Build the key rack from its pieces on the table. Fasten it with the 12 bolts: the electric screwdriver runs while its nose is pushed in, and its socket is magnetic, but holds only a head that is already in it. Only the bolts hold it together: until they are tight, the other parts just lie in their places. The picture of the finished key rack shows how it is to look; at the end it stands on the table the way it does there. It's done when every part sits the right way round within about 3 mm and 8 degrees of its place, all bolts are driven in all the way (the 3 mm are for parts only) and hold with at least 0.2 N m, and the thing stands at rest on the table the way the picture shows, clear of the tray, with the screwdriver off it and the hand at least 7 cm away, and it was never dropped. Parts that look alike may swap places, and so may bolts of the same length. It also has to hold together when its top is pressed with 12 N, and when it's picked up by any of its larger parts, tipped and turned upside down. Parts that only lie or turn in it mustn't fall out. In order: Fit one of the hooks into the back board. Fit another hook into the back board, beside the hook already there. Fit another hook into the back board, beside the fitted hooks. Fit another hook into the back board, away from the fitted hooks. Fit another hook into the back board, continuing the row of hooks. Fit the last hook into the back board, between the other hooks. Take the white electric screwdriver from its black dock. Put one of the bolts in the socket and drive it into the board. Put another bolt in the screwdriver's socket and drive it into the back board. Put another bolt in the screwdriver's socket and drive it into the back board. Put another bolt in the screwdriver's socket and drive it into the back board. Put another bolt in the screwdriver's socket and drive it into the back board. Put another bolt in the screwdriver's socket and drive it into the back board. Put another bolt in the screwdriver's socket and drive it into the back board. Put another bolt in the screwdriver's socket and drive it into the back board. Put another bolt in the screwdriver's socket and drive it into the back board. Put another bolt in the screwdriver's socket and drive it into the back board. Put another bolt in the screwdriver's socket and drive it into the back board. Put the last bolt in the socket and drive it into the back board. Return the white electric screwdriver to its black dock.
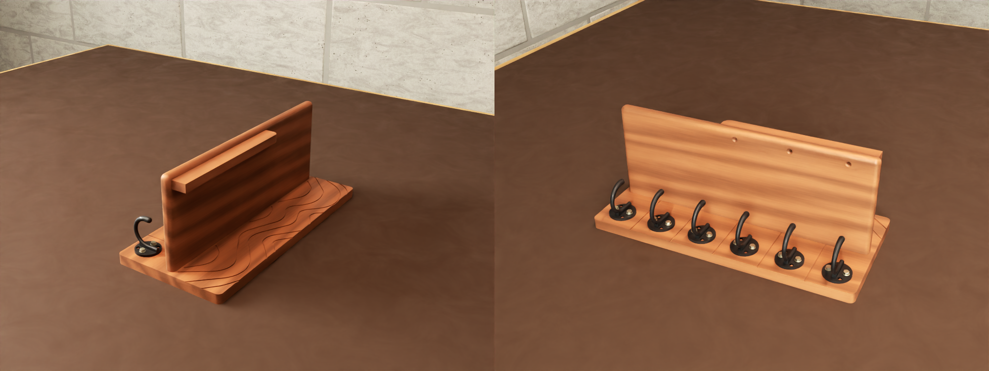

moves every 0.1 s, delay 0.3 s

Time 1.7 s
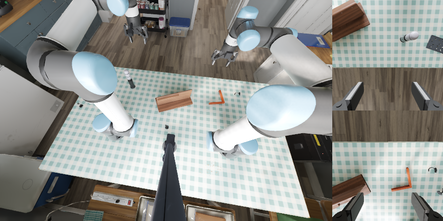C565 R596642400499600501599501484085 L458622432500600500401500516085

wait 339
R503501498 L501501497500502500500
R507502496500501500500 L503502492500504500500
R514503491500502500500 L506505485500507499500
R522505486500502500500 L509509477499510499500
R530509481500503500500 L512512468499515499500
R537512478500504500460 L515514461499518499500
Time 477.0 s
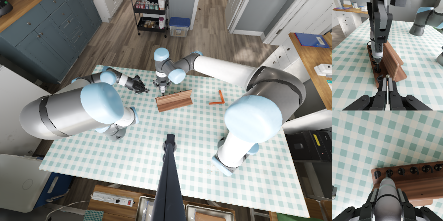C565 R497672374500600502599500513035 L471674369584552486487494401002

L518505490502500493500
L510505495
L504504498
L501503499
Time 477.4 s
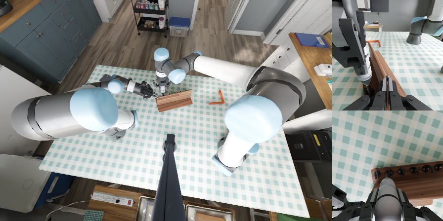C565 R497672374500600502599500513035 L485676361591539485484499401002

hold
L500500500
hold
hold
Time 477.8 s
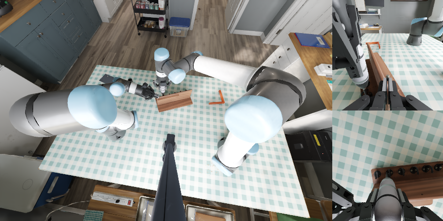C565 R497672374500600502599500513035 L487677360592537485484500401002

hold
hold
hold
hold
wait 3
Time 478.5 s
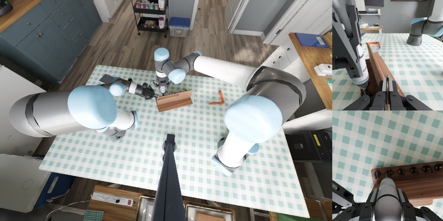C565 R497672374500600502599500513035 L487677360592538485484500401002

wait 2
L500501500
L500502500
L500502500
L500502500
L500503500
R500499500 L500500500
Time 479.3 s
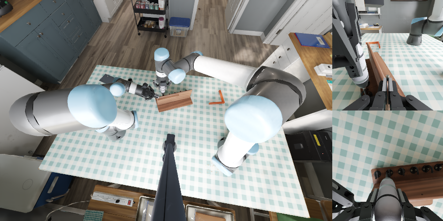C565 R497672374500600502599500513035 L487678360592538485484500401002

hold
R500501500500500500500
hold
hold
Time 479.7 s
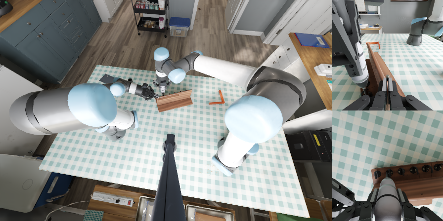C565 R497671374500600502599500513035 L487678360592537485484500401002

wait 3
R500499500
R500497500 L500501501
R500493499
R500488500
R500482500
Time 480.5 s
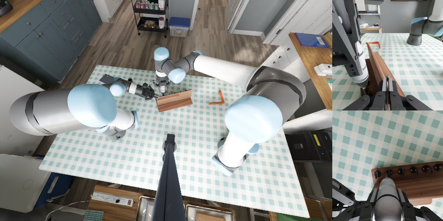C565 R497671374500600502599500513035 L487678360592538486484500401002

R500478500
R499476500
R500477500
R500482500
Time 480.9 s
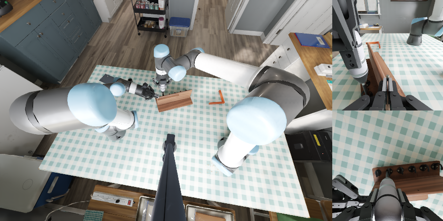C565 R497666374500600502599500513035 L487678361592537485484500401002

R500488500
R500494500
hold
hold
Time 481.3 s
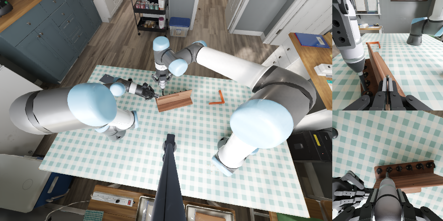C565 R497657374500600502599500513035 L487678361592537485484500401002

hold
hold
hold
hold
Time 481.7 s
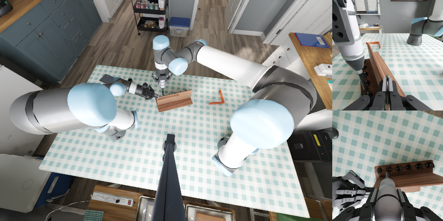C565 R497656374500600502599500513035 L487678361592537485484500401002

hold
hold
hold
hold
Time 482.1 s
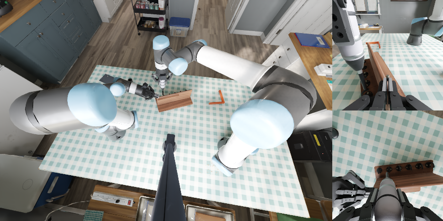C565 R497656374500600502599500513035 L487678361592537485484500401002

hold
hold
hold
hold
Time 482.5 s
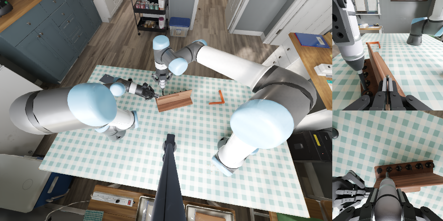C565 R497656374500600502599500513035 L487678361592537485484500401002

hold
hold
R498496500500498500500 L499499501500501500500
R496491499500496500500 L498496502500502499500
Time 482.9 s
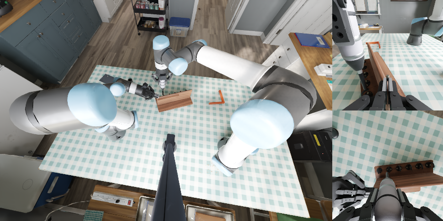C565 R497656374500600502599500513035 L487678361592537485484500401002

R493481497500493500500 L495493505499506497500
R490471495500489500500 L491490509499510495500
R486462495500485500500 L488488513498513494500
R483456495500482500500 L488489514498514493500
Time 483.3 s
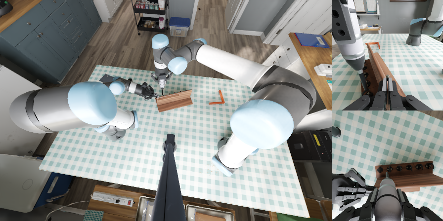C565 R496654374500600502598500518035 L486677361592537483482500402002

R482458494500482500500 L490492512498512494500
R482464493500484500500 L492496509498510495500
R485474494500487500500 L495498506499506497500
R490483495499490500500 L498499502499502498500
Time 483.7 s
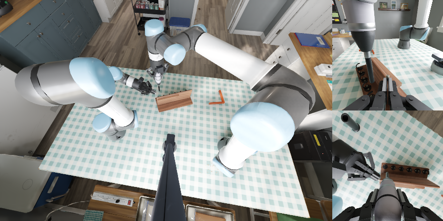C565 R490637371499600503592500540035 L481672367590529467466501406002

R494492497499494500500
R498499499
hold
L500500500
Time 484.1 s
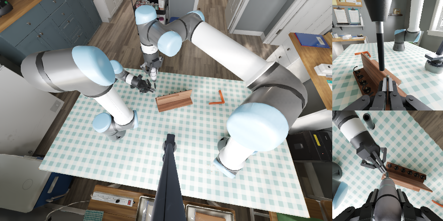C565 R484627369499600502583500556035 L479671369588525460459500409002

hold
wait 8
R499501499
R498503497
R498504496
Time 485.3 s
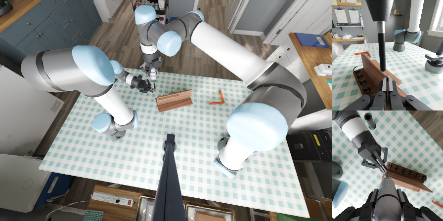C565 R484628369499600502583500556035 L479671368588525460459500409002

R498503496
R498503498500499500500
R499503499500498500500
R500503500500497500500
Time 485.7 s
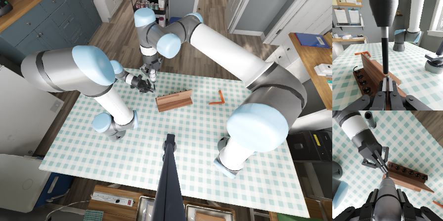C565 R483630368499600502583500556035 L479671368588525460459500409002

R499501499500497501500
R500500499500497500500
R501500500501497500500
R501500501500497501500
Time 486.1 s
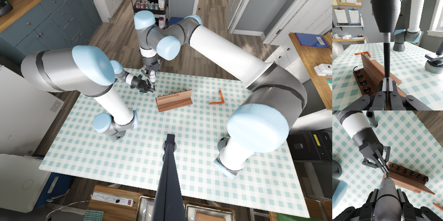C565 R483631367499600502581500559035 L479672369588525460459500409002

R500499502500496500500
hold
R499498501
R499499500501503500500
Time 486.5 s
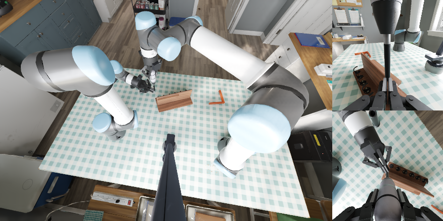C565 R483632367498600502578500563035 L479671369588525460459500409002

R500499499501509500500
R500499499501512501500
R500499499501512501500
R500499500500509500500
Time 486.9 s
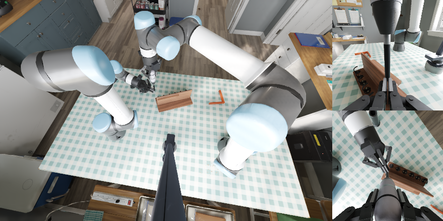C565 R483632367499600502579500561035 L479671369588525460459500409002

hold
hold
hold
hold
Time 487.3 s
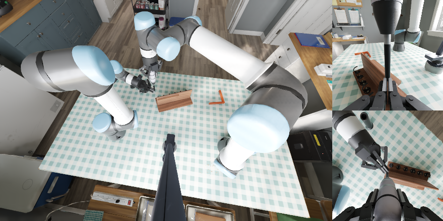C565 R483632367499600502588500548035 L479671369588525460459500409002

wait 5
L500500500500500500514
L500500500500500500504
hold
hold
hold
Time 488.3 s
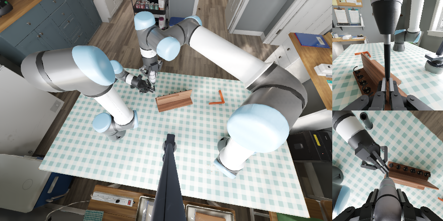C565 R483632367499600502587500548035 L479671368588525460459500409019

L499500501
L497500502
R502502501 L490499504502500501500
R504507503 L483499507505500502500
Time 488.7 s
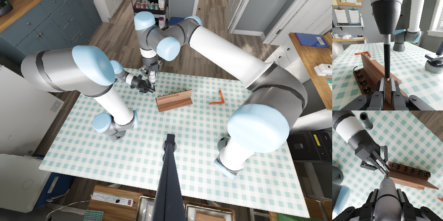C565 R483632367499600502587500548035 L479672368588525460459500409010

R507515505 L475500513508499503500
R509524505 L468503517511499505500
R510532507 L463504522515500507500
R511537508 L459504526519500508500
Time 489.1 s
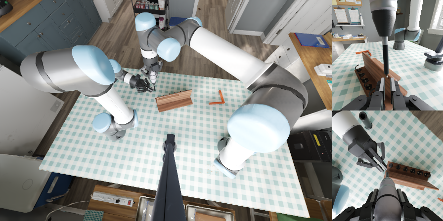C565 R483633368499600502587500549035 L475671370588527462459503409010

R510539507 L456504528522500510500
R508536505 L456504528522500511500
R505532504 L456505528522501512500
R502527502 L456507527521502513500
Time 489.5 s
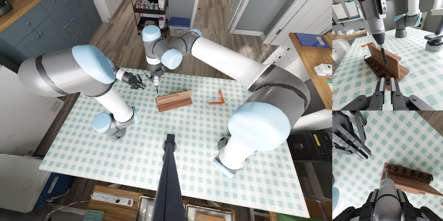C565 R488647371499600502587500549035 L459673380586542470460519411010

R501521500 L456509527521503514500
R500514500 L456510527521504514500
R500508500 L455510527520504515500
R500505500 L454511528520504516500
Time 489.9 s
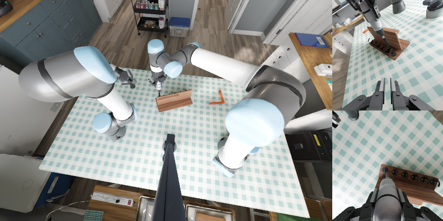C565 R490661372499600502587500548035 L440675392577562486454540421010

R500502500 L454511529519505516500
L455511528518506517500
L456511529518506518500
L456512529517506518500
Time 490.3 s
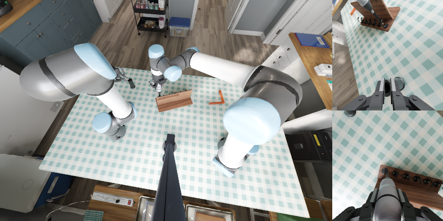C565 R490666372499600502587500548035 L421679404563578503440551438010

L455513528516506519500
L455515528516506520500
L456516528514507520500
L455517527513507521500
